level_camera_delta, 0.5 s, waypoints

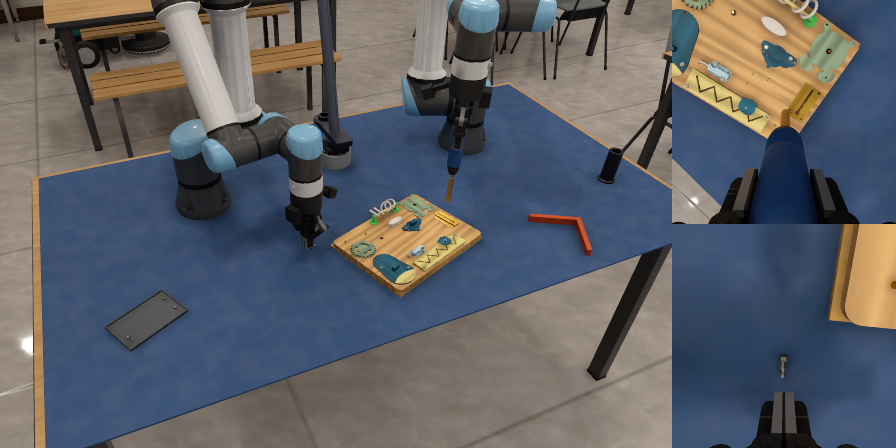R -64 883 1036, 0 100 -1, 75 0 -67, 0. L 284 635 1110, 0 100 0, 25 0 97, 32. Camera 925, 0 63 78, 100 -1 0

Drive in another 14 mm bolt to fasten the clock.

R507497508494500505515 L500499500500500500468
